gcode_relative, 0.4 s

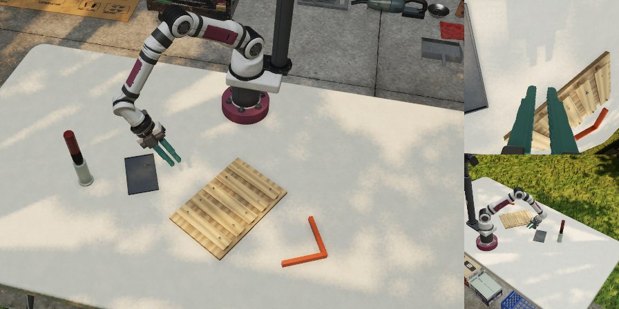R 341 -154 65, 4 56 -83, -39 77 50, 14. Camera 1215 227 1241, -62 -14 -77, -23 97 1

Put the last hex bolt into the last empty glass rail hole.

G91 G1 X0.5 Y-17.8 Z-2.3 A-5.9 B-5.9 C13.9 S14.1
